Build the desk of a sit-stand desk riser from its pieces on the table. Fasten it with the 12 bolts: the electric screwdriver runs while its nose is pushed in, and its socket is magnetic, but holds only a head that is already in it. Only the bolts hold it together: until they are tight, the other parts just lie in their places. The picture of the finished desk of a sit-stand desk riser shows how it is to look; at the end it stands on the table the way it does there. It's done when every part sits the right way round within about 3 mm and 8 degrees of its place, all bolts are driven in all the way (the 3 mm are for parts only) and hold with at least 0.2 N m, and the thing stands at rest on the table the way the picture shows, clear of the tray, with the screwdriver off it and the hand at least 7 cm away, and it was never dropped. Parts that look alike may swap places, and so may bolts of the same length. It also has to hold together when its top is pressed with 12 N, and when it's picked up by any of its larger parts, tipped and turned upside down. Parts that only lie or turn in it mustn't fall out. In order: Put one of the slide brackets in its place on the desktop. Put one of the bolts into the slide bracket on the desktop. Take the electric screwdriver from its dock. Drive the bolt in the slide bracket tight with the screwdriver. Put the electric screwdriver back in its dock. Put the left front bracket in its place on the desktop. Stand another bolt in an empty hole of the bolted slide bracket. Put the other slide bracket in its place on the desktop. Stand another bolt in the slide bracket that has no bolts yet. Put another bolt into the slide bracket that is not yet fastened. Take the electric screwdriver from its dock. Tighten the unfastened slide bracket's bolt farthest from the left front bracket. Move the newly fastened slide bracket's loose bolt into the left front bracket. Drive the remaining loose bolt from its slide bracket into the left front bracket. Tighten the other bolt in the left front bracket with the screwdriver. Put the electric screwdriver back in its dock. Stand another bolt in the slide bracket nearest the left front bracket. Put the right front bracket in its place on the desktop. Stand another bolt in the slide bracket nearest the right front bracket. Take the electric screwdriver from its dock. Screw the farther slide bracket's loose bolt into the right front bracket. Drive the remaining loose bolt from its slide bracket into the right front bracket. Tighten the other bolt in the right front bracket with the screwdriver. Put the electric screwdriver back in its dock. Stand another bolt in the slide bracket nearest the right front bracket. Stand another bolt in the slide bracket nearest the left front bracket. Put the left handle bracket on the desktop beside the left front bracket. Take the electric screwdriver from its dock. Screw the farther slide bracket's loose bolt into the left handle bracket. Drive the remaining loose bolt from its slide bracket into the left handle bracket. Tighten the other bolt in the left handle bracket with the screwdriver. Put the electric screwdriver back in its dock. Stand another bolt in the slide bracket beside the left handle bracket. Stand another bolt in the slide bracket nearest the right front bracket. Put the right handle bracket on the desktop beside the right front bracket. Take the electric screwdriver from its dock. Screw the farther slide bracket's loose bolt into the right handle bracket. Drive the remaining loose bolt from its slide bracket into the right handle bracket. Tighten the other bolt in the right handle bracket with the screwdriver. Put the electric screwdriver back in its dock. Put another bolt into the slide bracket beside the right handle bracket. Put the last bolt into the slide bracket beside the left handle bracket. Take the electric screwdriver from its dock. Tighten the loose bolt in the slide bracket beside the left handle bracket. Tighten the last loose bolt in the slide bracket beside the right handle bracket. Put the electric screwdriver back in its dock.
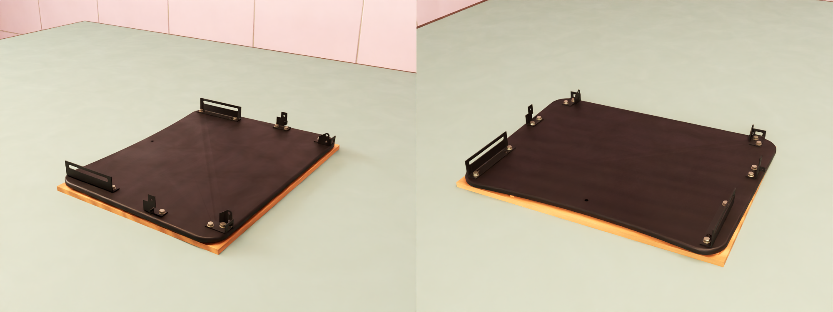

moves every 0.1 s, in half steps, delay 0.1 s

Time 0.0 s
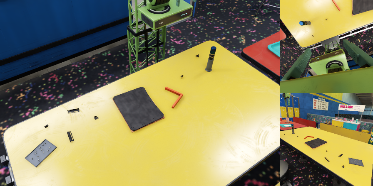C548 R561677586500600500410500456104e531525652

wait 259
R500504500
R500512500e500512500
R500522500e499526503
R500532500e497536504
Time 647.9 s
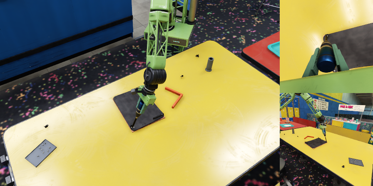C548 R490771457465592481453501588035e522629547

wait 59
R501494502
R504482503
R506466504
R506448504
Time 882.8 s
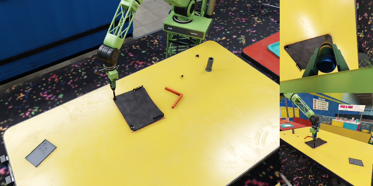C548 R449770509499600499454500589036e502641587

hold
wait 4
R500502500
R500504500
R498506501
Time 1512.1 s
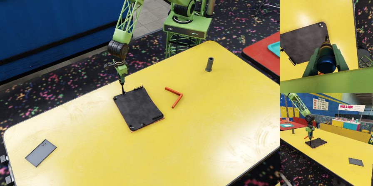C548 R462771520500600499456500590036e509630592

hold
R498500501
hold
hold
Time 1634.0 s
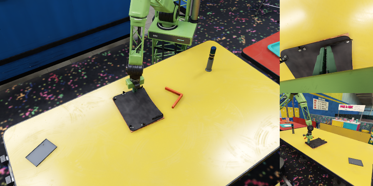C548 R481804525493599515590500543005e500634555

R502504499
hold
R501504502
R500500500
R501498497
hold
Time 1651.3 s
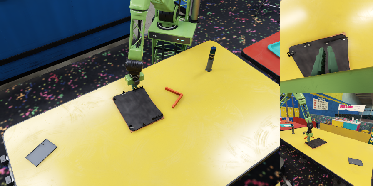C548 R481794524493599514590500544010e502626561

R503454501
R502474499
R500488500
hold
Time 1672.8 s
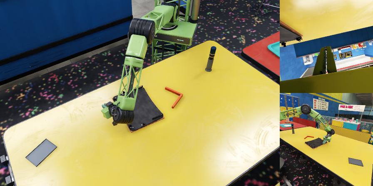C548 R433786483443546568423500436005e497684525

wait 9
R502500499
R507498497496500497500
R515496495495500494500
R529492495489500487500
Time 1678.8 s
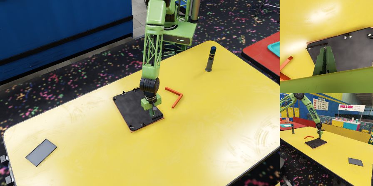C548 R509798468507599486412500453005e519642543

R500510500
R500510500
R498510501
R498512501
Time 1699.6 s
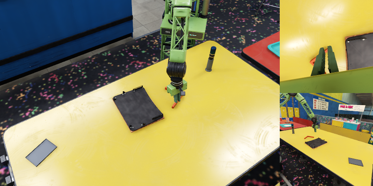C548 R552783484508599487415500447010e553632564

B454543520
B459541519
B464536517
B470530514
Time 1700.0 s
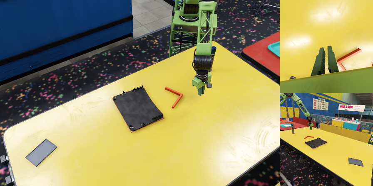C548 R588783497509599488418500442010e585632577

B479523510
B487515506
hold
hold
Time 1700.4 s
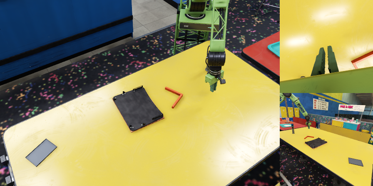C548 R604783503509599488420500440010e602632584

hold
hold
hold
hold
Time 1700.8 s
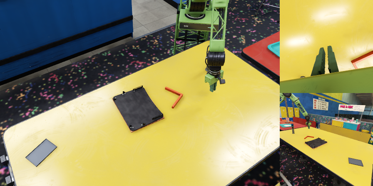C548 R604783503509599488420500440010e602632584

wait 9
R500498500500500500505
R501488506500498500500
R503472516498496501508
R506452535496492502500
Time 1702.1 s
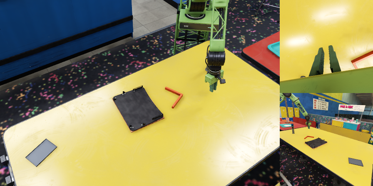C548 R604782503510599488420500440015e602631585

R508438549496490502509
R509430560497488504500
R511430564497484504508
R511430570497484504500
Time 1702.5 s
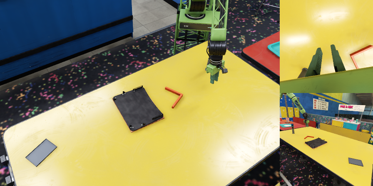C548 R605770513509599486425497434027e603619596

R509434574498484505508
R510440577498482505500
R513446578498482505510
R513452583500482504500
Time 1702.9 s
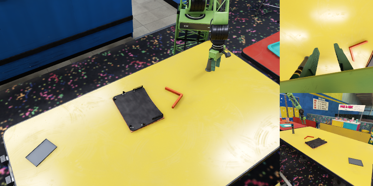C548 R608755529507598484434493425046e606605613

R513458587501480506507
R513468591503478507500
R516476594505478506500
R517490596507478505500
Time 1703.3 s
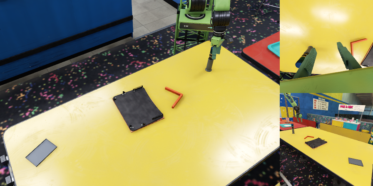C548 R611746547505599485446490416064e608594630

R516500599510480506500
R514512598512480506500
R512520594513480505500
R509532580515482504500
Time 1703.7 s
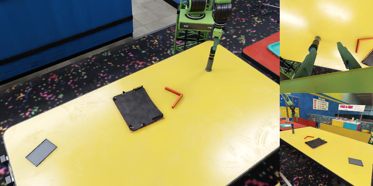C548 R614746568503600491461493408064e611588640

R508540558513486505500
R503540530510492502500
R503534510
R501522502
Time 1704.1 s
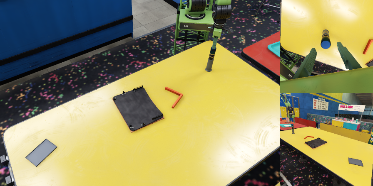C548 R616753581501600500471500404064e613589638

hold
hold
hold
hold
hold
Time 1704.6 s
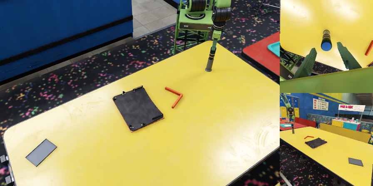C548 R616756582501600500471501404064e613591636

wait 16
R500504500500500500494
R502516499
R502532499500500500488
R502546499
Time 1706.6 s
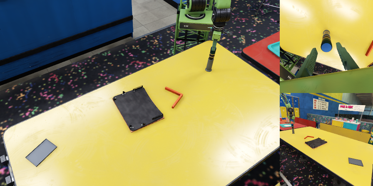C548 R616758581501600500471501404054e613591634

R499552498500500500497
R501552497
R501546497
R502536499
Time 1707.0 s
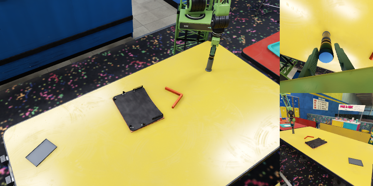C548 R616769581501600501471501404048e614598624

R501526502
R501514502
R500504500498500501503
hold
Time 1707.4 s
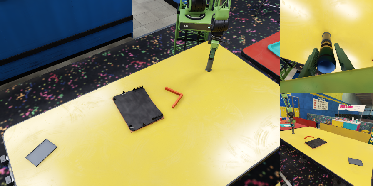C548 R616774581501600500471501404048e614601618

R500498500500500500460
R500498500500500500460
R500500500500500500460
R500500500500500500490
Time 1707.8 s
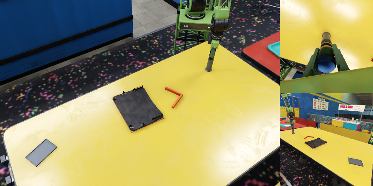C548 R616774581500600500471500404036e614601618

R500500500500500500490
R500500500500500500490
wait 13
R502492499
R502478499
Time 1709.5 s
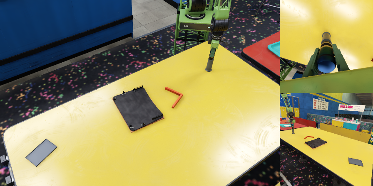C548 R616774581500600500471500404036e614601618

R500454500
R498432501
R497418499
R499414498
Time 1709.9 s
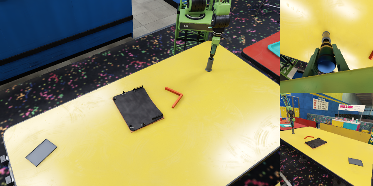C548 R616765581500600500471500404036e614596627

R499418498
R500428500
R500444500
R500462500
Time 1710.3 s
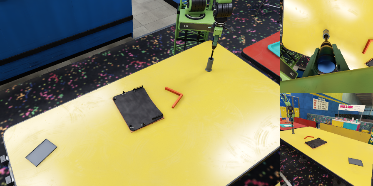C548 R616747581500600500471500404036e613587643

R500480500
R500492500
hold
hold
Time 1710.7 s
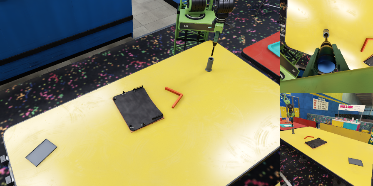C548 R616742581500600500471500404036e612585648

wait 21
R500492500
R500478500
R501460502
R501444502
R500442500
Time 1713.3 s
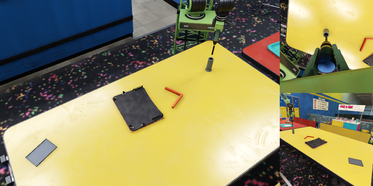C548 R616738581500600500471500404036e612583651

R500452500
R503470501
hold
R500496500
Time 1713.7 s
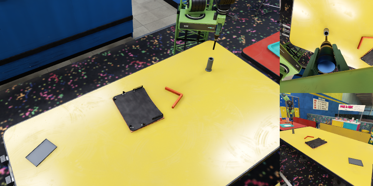C548 R617728581500600500471500404036e612580660

hold
hold
hold
hold
hold
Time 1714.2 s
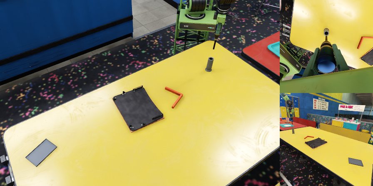C548 R617728581500600500471500404036e612580660

hold
B503496498
B511488493
B521477486
B530467480
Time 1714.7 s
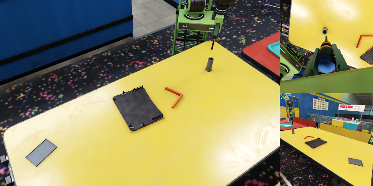C548 R611728579500600500469500405036e609580658

B537461476
B541458474
B543458473
B542460474
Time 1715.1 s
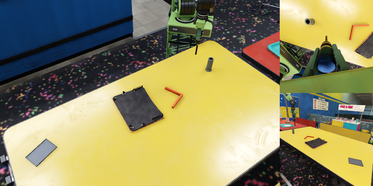C548 R580728566501600500463500407036e585580647

B537465477
B531473481
B522483487
B510492493
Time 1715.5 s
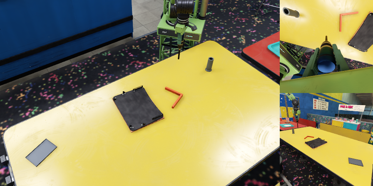C548 R552728556501600500457500410036e561580635

hold
hold
hold
hold
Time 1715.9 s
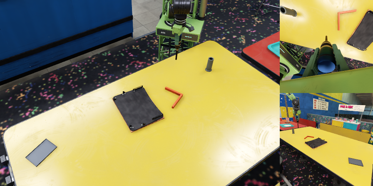C548 R550728555500600500456500410036e558580634

hold
hold
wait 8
R498498496
R492500484500496500500
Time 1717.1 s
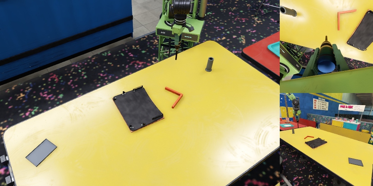C548 R550728555500600500456500410036e558580634

R486506467502490499500
R479514448502486499500
R471518434502482499500
R465520426502478499500
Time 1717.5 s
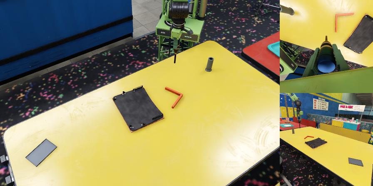C548 R546730547501600501463502407036e556583627

R463520422500478500500
R464520420500476500500
R463522418500476500500
R463526418500476500500
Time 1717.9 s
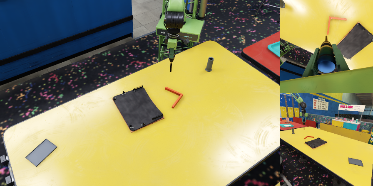C548 R538735530501600503480503402036e551590612

R463528422500476500500
R462526421500476500500
R463526418500476500500
R464528420497476499500
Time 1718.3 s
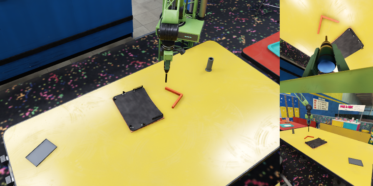C548 R530741512501600504498504400036e546599596

R466530423497476499500
R464532424498474501500
R463532422498474501500
R465532422497476499500
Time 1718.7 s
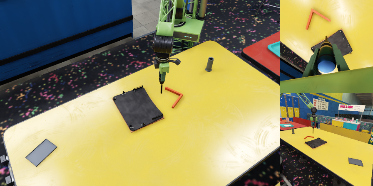C548 R522748495501600503518503402036e541610583

R465534422497476499500
R466536421497476499500
R468534424496476502500
R473530433496480502500
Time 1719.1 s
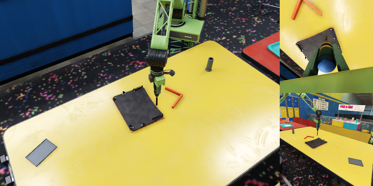C548 R514756478501600503535502406036e535623569

R479526446496484500500
R484522468497490499500
R492516484498494501500
hold
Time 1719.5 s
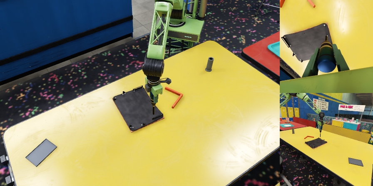C548 R510762468501600501545500411036e532632561

hold
hold
R500498500
hold
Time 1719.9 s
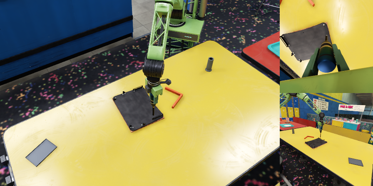C548 R510762468500600500546500411036e532633561

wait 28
R497502499
R495508498
R495512498
R497514499
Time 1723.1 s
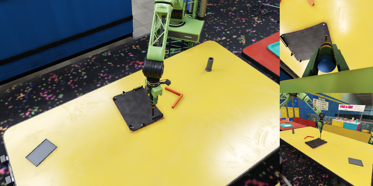C548 R510763467500600500545500411036e532634560

R497514499
R497514499
R500514500
R503514501
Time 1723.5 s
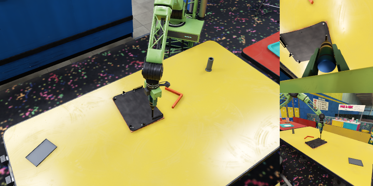C548 R509767467500600500545500411036e531636559

R502510499
R502504499
hold
hold
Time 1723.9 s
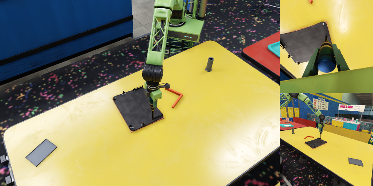C548 R509769467500600500545500411036e531637558

hold
R500498500
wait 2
R498498501
hold
R499498498
hold
R502500499
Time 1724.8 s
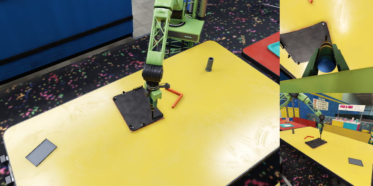C548 R509769467500600500545500411036e531637558

hold
hold
R501498502
hold
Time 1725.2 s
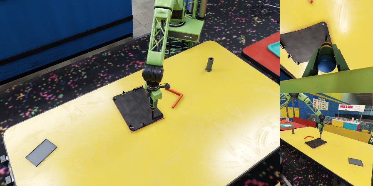C548 R509770467500600501545500411036e531638557

R498498501
hold
hold
hold
